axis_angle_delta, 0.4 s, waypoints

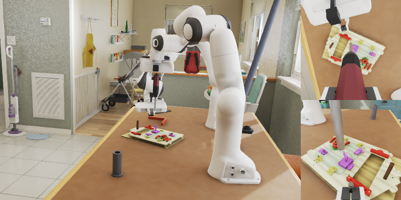R 474 -165 109, -22 93 -29, 97 23 -3, 2. L 448 -110 339, 0 0 -100, -100 0 0, 34. Camera 208 1623 590, 15 -96 -22, -99 -16 4

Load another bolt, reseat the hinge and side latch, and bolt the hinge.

right position: 3.4 -1.4 1.5; rotation: 0.86 0.14 0.49 10.3; gripper: 0.0
left position: 5.2 -3.9 2.7; rotation: -0.92 -0.38 0.07 0.4; gripper: 0.0
